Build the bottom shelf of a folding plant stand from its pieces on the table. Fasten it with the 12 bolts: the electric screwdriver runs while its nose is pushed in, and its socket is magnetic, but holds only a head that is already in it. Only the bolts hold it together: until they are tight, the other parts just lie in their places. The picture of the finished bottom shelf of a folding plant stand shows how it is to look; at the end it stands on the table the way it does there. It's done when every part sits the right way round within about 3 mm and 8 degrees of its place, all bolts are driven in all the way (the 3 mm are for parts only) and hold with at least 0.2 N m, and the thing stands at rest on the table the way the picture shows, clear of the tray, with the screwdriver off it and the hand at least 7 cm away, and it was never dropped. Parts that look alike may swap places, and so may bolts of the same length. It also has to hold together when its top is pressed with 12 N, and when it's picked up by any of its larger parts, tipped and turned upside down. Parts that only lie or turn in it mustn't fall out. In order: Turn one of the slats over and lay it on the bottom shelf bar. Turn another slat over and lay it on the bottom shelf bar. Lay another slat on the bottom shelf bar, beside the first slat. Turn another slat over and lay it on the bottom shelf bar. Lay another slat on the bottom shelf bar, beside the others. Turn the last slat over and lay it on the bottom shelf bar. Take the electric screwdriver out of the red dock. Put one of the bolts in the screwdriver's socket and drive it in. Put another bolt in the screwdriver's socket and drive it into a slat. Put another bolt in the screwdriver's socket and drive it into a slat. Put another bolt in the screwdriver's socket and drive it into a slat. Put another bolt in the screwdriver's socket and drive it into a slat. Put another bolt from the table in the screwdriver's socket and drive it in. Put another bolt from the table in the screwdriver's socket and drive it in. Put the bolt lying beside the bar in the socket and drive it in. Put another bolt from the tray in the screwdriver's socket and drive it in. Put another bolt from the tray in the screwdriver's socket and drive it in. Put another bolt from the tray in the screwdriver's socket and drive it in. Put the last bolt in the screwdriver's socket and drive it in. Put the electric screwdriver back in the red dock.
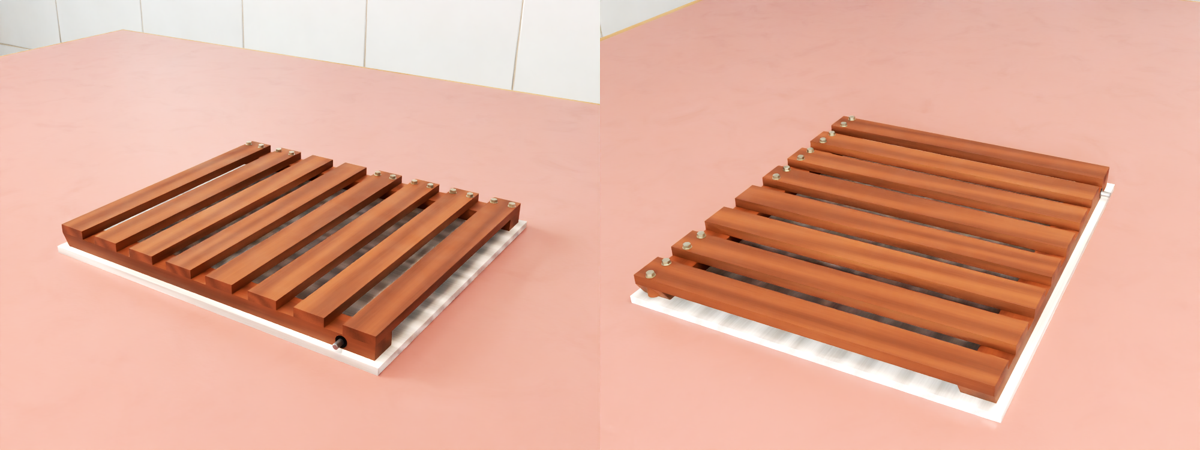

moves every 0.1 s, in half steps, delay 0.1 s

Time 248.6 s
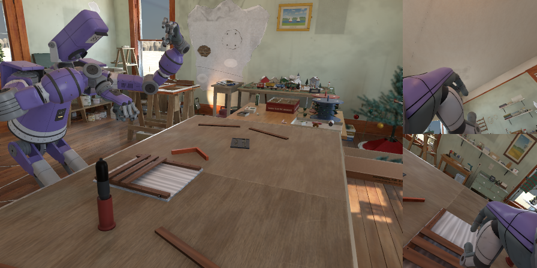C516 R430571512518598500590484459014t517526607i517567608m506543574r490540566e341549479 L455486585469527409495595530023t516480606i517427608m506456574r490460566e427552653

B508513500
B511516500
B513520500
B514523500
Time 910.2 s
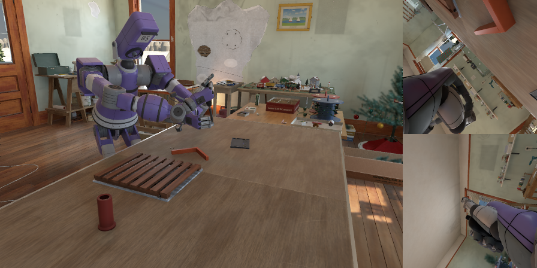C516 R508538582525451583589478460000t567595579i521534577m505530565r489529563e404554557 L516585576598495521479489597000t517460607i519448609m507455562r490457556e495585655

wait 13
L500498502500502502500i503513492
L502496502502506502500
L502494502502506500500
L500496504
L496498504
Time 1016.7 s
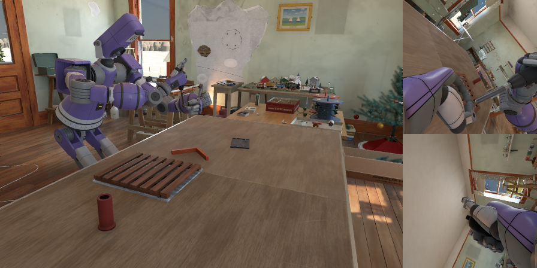C516 R473522595504446584597483484000t567595579i521534577m505530565r489529562e379546537 L477571593415503447448484584000t518460607i519448608m506455563r490457556e444585677

L502496504500498500500
L500496504
L496498504500498500500
Le503508514
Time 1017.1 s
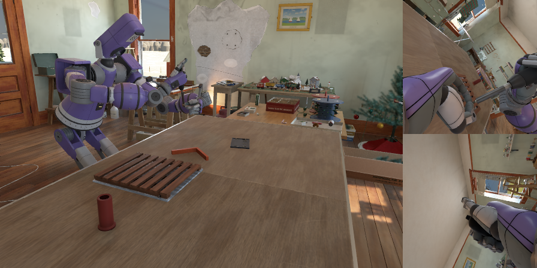C516 R473521595504446584597482484000t567595579i521534577m505530565r489529562e379546537 L477571593416503446446484583000t518460607i519448608m506455563r490457556e444586678

L496498500
L496498498e503500512
L498496496500498498500
L500498498500498498500
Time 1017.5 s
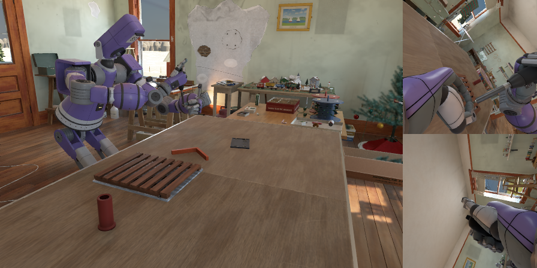C516 R473522595504446584597483484000t567595579i521534577m505530565r489529562e379546537 L477571593416503446446484583000t518460607i519448608m506455563r490457556e444587680

hold
L500498500500498500500
hold
L500498500
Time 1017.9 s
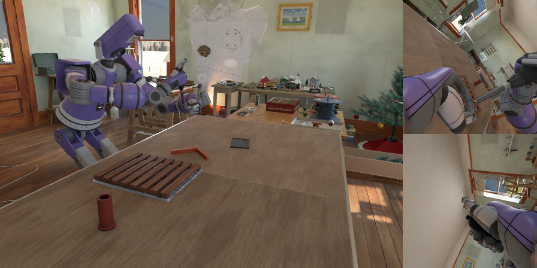C516 R473522595504446584597483484000t567595579i521534577m505530565r489529562e379546537 L477571593417503445445485582000t518460607i519448608m506455563r490457556e444587681

hold
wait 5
L500498500498498498500
L500500500498490496500
L498500502498482496500
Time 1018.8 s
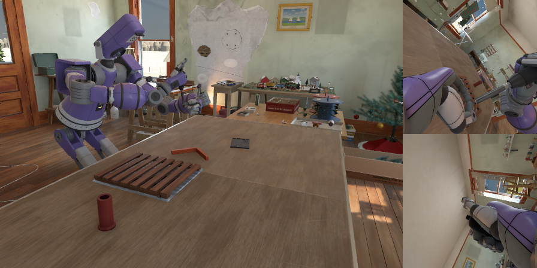C516 R473522595504446584597483484000t567595579i521534577m505530565r489529562e379546537 L477571593417503444444485581000t518460607i519448608m506455563r490457556e444587681

L498500502498476494500
L498500502496474494500
L498500502496472494500
L498500504496474494500
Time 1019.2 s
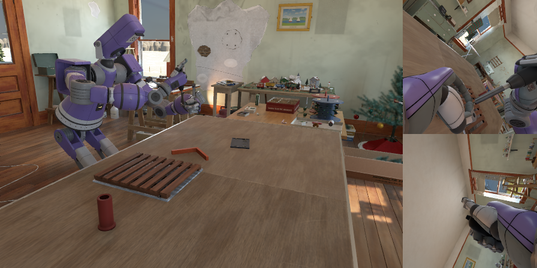C516 R473522595504446584597483484000t567595579i521534577m505530565r489529562e379546537 L477571593430506429429490570000t518460607i519448608m506455563r490457556e439594686

L498500504496480494500
L498500502498484496500
hold
hold
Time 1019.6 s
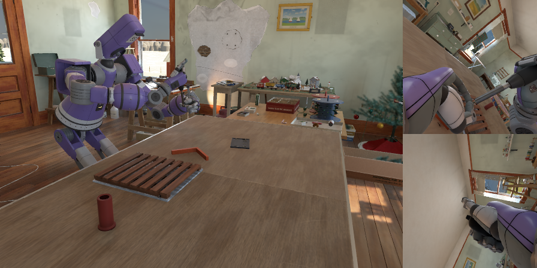C516 R473522595504445584597483484000t566595579i521534577m505530565r489529562e379546537 L477571593441507420420494559000t518460607i519448608m506455563r490457556e434599690

hold
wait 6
L500502500500502500500
hold
L500502500500502500500
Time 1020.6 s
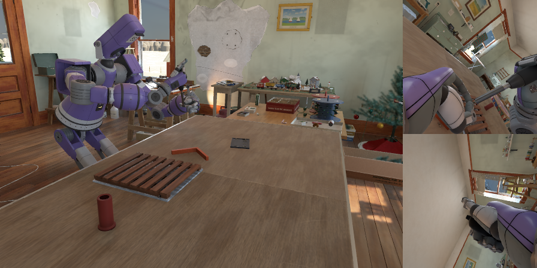C516 R473522595504445584597483484000t566595579i521534577m505530565r489529562e379547537 L477571593440507420420494560000t518460607i519448608m506455563r490457556e434599690

R498498500498500498500
hold
R500498500
hold
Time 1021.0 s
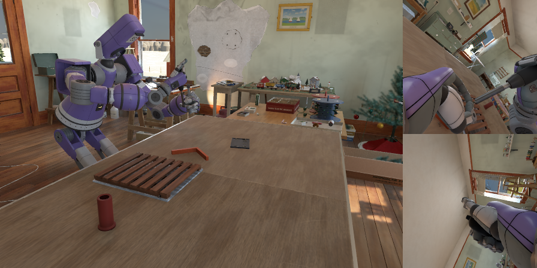C516 R473522595503445584597483485000t566595579i521534577m505529565r489529562e379547537 L477571593439507421421494561000t518460607i519448608m506455563r490457556e435598690

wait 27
Lt502485491
hold
hold
hold
hold
hold
hold
hold
hold
hold
hold
hold
hold
hold
hold
hold
hold
hold
hold
hold
hold
hold
hold
hold
hold
hold
hold
Li504516487
hold
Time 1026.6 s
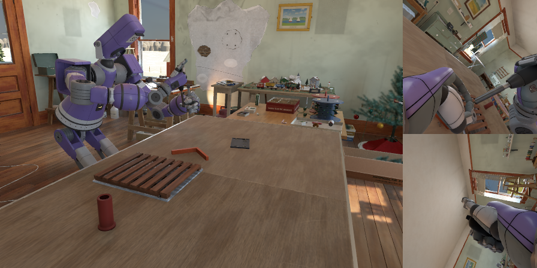C516 R473522595504445584597483484000t566595579i521534577m505529565r489529562e379547537 L477571593439507421421494561000t518460607i519448608m506455563r490457556e435598690

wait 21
Lt501485491
hold
hold
hold
hold
hold
hold
hold
L500500500t501488493i503513489
L500498500t501490495i503512491
Lt500494497i501507495
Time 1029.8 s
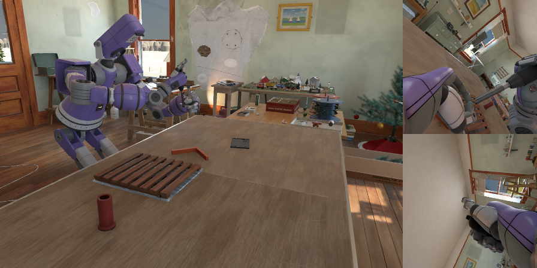C516 R473522595504445584597483484000t566595579i521534577m505529565r489529562e379547537 L477571593439507421421494561000t518460607i519448608m507455563r490457556e435598690

Lt500499500i500501500
Lt500501500i500499500
Lt500502500i500498500
Lt500503500i500497500
